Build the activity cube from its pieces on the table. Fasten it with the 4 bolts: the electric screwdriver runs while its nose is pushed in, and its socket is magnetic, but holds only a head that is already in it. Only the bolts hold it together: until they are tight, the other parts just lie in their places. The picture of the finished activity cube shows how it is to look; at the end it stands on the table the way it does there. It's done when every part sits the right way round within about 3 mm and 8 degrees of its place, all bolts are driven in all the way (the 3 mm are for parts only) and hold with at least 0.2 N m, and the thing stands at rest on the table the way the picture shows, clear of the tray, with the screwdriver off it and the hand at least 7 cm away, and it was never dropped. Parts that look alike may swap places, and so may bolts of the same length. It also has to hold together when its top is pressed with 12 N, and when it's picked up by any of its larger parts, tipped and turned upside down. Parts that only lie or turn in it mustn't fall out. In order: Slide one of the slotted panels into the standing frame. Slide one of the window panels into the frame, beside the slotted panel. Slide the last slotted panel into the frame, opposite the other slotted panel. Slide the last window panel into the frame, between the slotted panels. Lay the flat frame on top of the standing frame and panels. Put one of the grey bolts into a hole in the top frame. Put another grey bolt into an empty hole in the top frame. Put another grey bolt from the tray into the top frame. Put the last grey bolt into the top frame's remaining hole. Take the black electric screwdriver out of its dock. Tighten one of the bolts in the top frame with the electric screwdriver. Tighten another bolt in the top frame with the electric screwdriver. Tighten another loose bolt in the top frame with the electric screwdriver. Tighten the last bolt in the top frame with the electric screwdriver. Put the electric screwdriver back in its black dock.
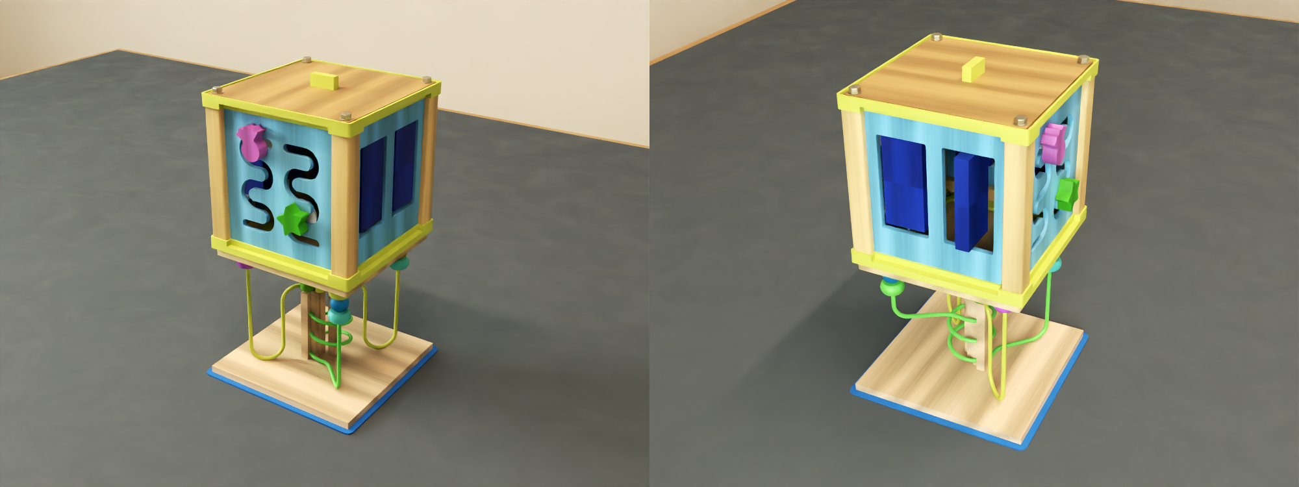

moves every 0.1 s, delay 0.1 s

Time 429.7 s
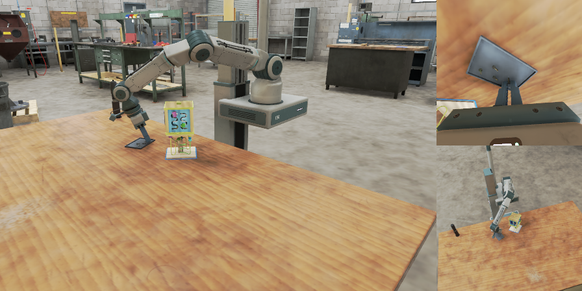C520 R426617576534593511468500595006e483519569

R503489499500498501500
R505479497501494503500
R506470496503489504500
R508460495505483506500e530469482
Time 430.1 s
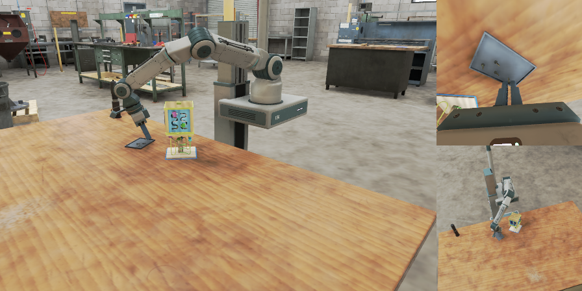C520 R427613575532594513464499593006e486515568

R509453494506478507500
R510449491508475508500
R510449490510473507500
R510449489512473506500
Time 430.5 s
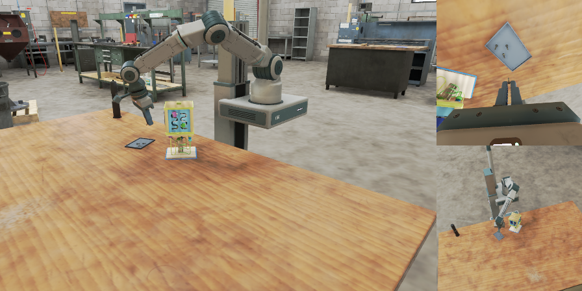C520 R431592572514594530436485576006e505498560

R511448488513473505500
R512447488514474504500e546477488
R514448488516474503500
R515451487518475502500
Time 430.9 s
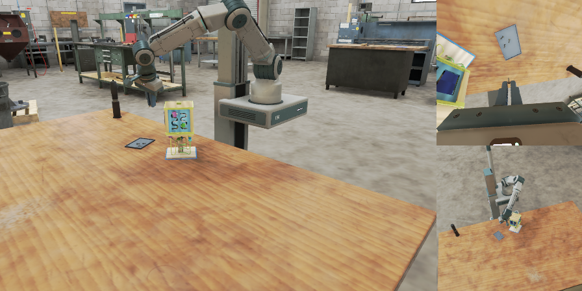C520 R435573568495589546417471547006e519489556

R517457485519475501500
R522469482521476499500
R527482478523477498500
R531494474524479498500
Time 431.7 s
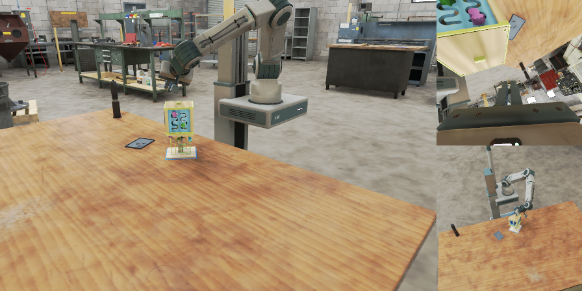C520 R456555551457553573410471468006e553489546

R535508469525488495500
R530510472522491495500
R526511478518493496500
R519511485512496498500
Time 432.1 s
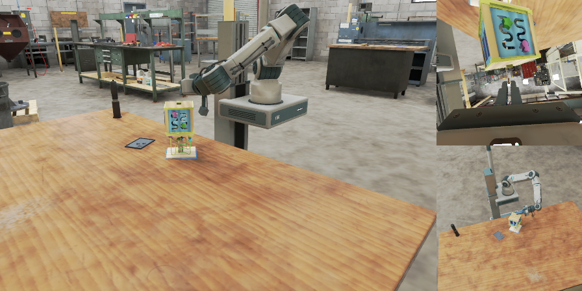C520 R470558538446530579416492446006e565500539

R511510492507498499500
R504508497
R501505499
hold
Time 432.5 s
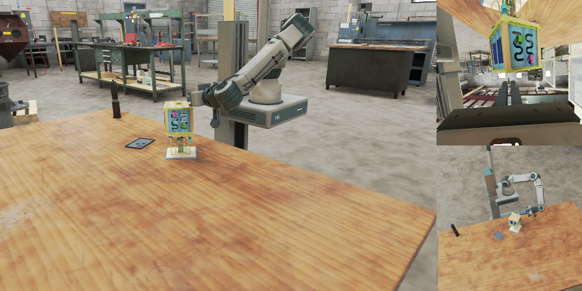C520 R476563534443521580419500442006e568507537

hold
hold
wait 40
R500501501500500499500
R500504500500499498500
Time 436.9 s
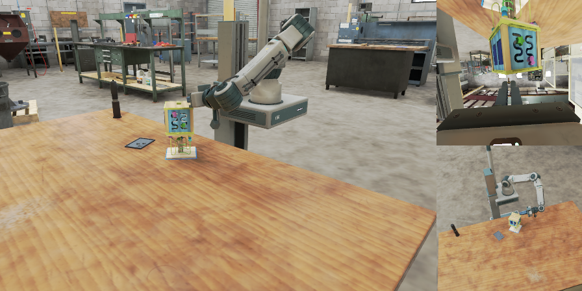C520 R476563534443521580418500442006e568507537

R500505500500499498500
R500505499
R500504499
R500503499
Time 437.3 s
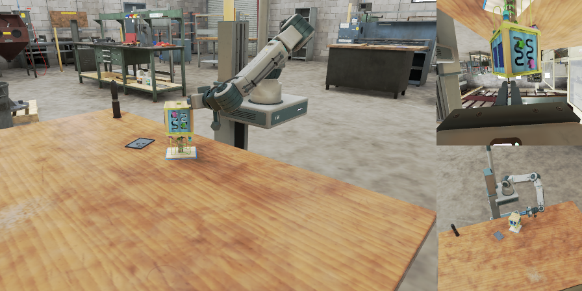C520 R476565534443522579419502441006e567507537

R499502500
R499502500502500501500
R499502499505500504500
R500500498510500507500
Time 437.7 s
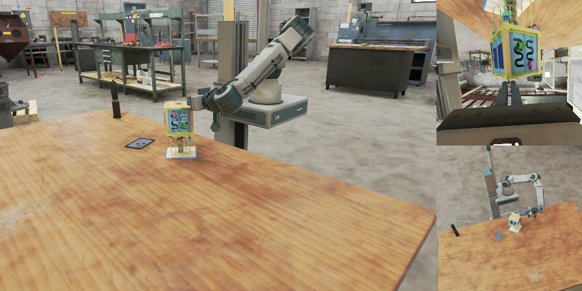C520 R476566534443520580419502442006e567508536

R501500498513500509500
R501501497514500510500
R501501497513499510500
R501501497513499509500
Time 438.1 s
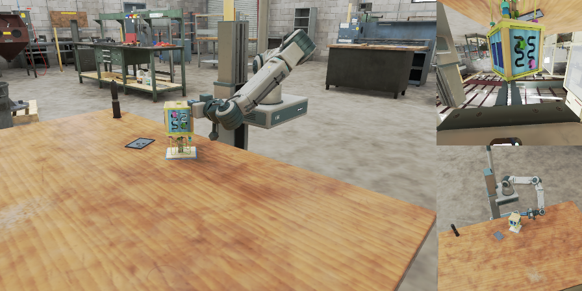C520 R476566533442498582418502442006e569519532

R501500498510500507500
R501500498505500504500
R500500499
hold
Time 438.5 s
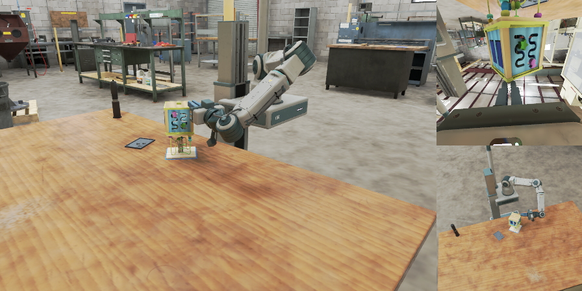C520 R477566532443484581418502442006e570528530

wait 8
R500501499
R500502500501500501500
R500503499
R500503499
R500503499
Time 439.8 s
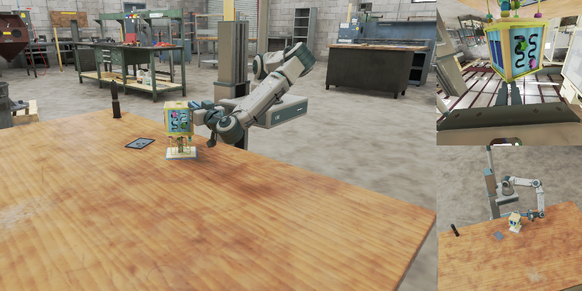C520 R477566532443483580418502443006e570529530

hold
hold
hold
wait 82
R500503499499499499508
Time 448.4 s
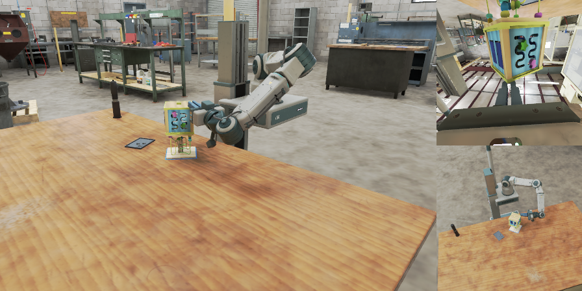C520 R477566532443482580418501443006e570529530

hold
hold
hold
R500500500
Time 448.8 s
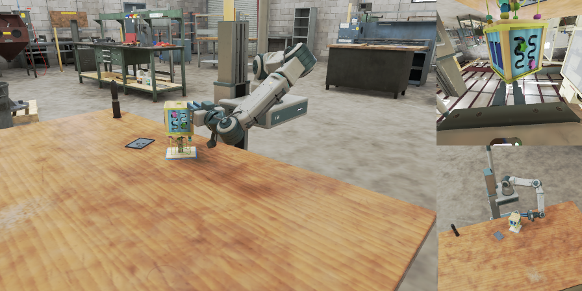C520 R477567532443483580419502442014e570529530

R500496500499500500500
R499491501497500502500
R497485504493500505500
R494481506487499508518
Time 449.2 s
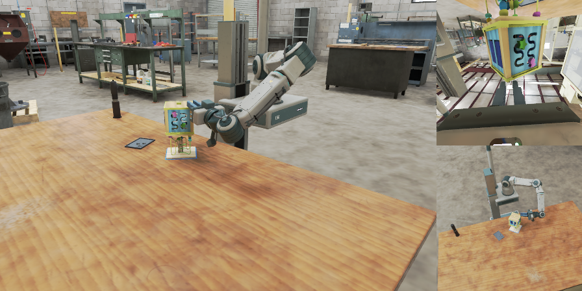C520 R477564532443484580419499442014e570527531

R491478506480498513500e505481505
R488477508474498518500
R484480510470499521500
R479483513468500522500
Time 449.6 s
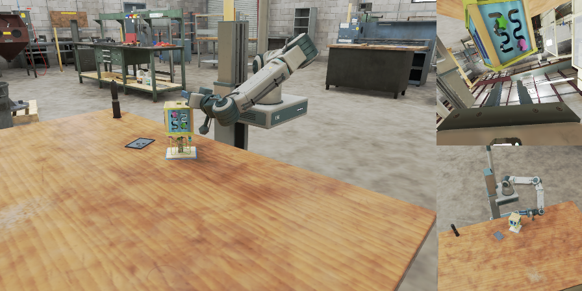C520 R473557535443495582422471444032e572521532

R474490515467502522500
R471496515467504522500
R470501516468506522500e486494500
R470502517468508522500
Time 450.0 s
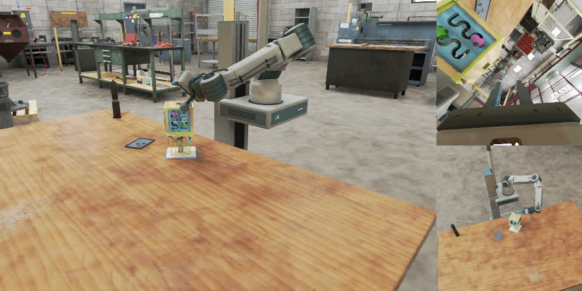C520 R463552540443515581438428470032e569513534

R471503518468510522500
R471503517468511521500
R471504516468513521500
R470504515468515520500
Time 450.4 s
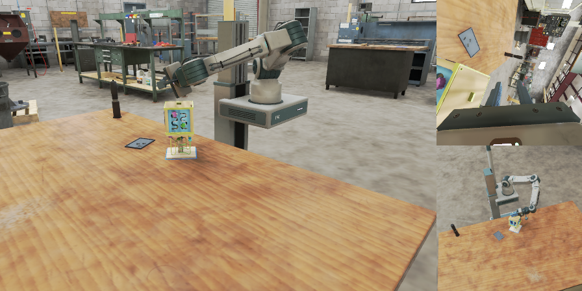C520 R451553548447535577463408516032e561511534

R469504515469517519500
R469503515470518519500e472496504
R470502515471520518500
R471502515471521517500
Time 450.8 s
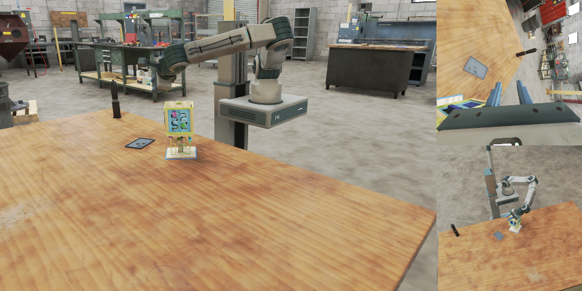C520 R437555555453555569502423564032e547508536

R470501516472523516500
R471503517472525515500
R475507515473526513500
R479512513474527513500
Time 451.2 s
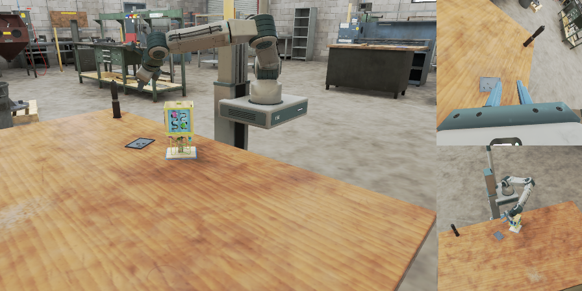C520 R427556560459569560537453580032e537506539

R483518510475528512500
R487524506476530510500
R491530504476531508500
R493534502477532508500e479512503
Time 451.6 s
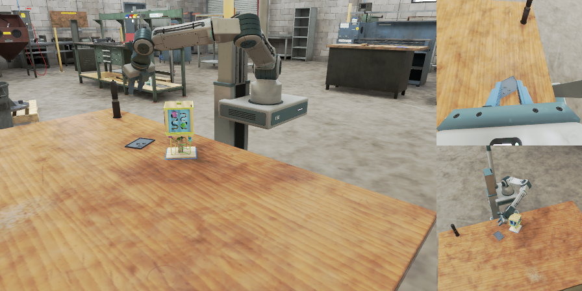C520 R419564565470584545577493564032e522506544

R495536500479533507500
R496537499480534505500
R497538499480534503500
R498539499481535502500
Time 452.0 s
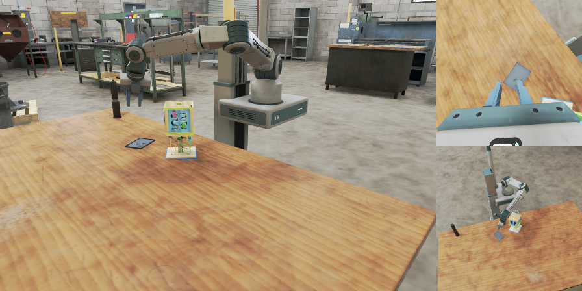C520 R417577565479592532596513526032e516511545

R500538498483536500500
R499537498484536499500
R498535499485536498500
R498533500486534497500e479517509
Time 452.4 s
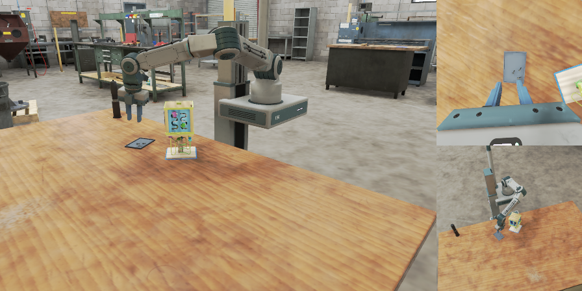C520 R416595564492599514593512466032e505518549

R498532500489528497500
R498530500492521497500
R499525499495513498500
R500519500497507499500
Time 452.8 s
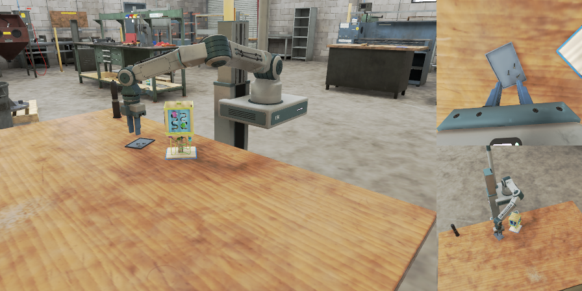C520 R415606564499600503576502435032e499523551

R501514499
R500508501
R500504501
hold
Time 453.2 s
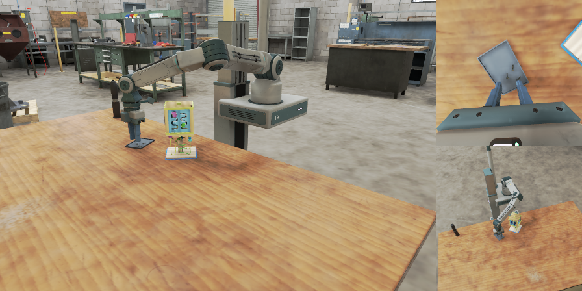C520 R415613564500600500572500431032e497526552

hold
hold
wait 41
R500501500500500500496
R500502501500501500500
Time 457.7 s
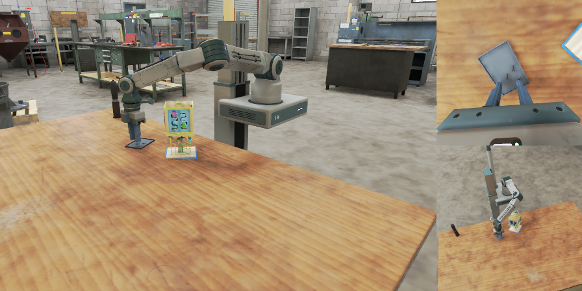C520 R415613564500600500572500431028e497526552

R500505502500502500496
R500507502500502500500
R500509501500502500496
R500508500
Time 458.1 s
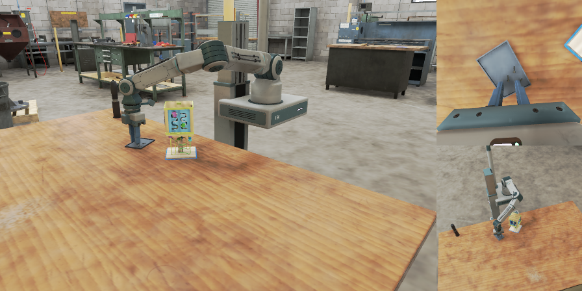C520 R415616564500600500570500429020e497527552

R500506500500500500496
R500504500
R500503500
hold
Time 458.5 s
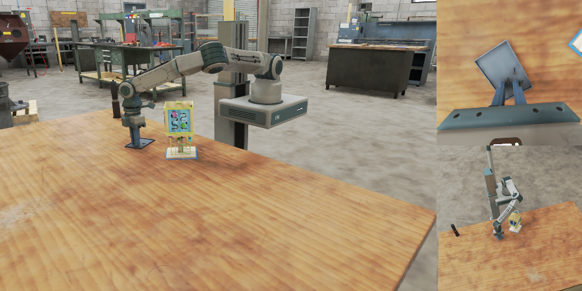C520 R415618564500600500570500429016e496528552

hold
R500499500500500500496
hold
R500500500500500500497
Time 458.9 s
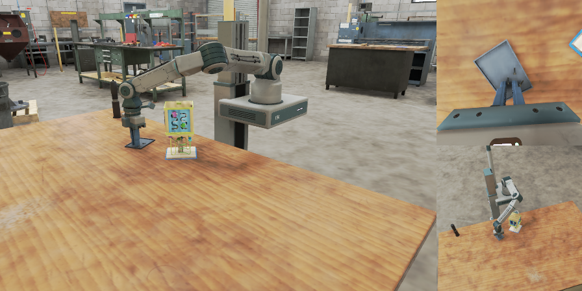C520 R415618564500600500570500429012e496529552

hold
R500500500500500500497
hold
hold
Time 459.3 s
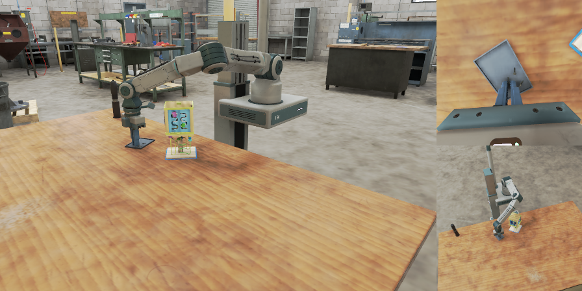C520 R415618564500600500570500429006e496529552

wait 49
R500498500
R501494500
R502486499497498500500
R505477496493494500500
R510467495488490500500e506468505
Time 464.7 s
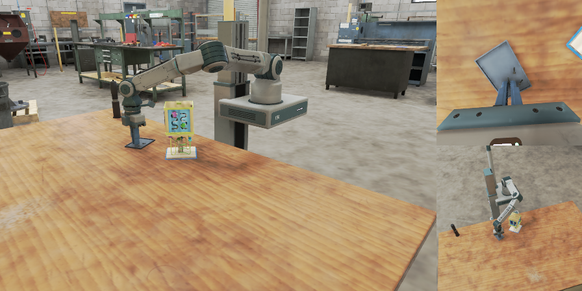C520 R415615564500600499571499430006e497527552

R517459493484487500500
R522453493481484501500
R525450494478482502500
R525449493477482504500
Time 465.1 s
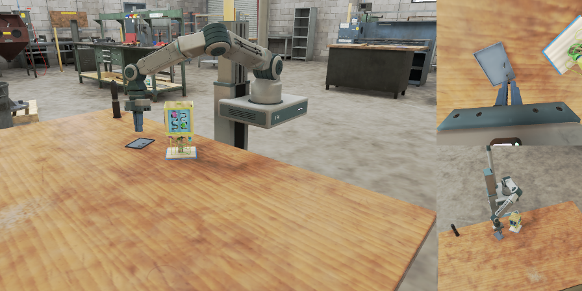C520 R422600561502598478582486445006e500510556

R524449490477482505500e511454524
R525449487476482507500
R527450488476483508500
R530455489476485509500
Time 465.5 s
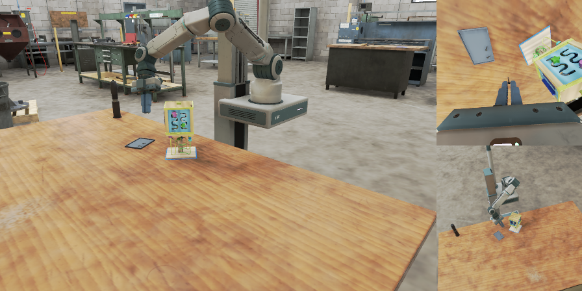C520 R433576557504583445595480477006e506485569

R533461488476485510500
R533472488478487510500e513478518
R531484491482490509500
R525496493487493507500
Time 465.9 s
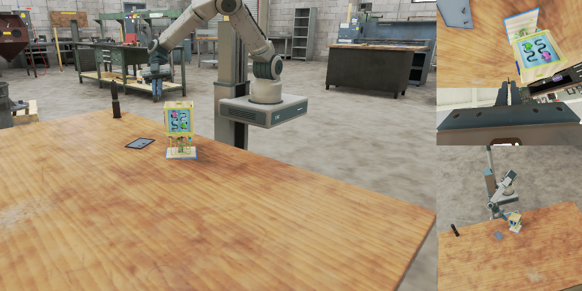C520 R445563553506565424599489499006e511476576

R517503496491496504500
R509506498495498502500
R503506499
R501504499500499500500
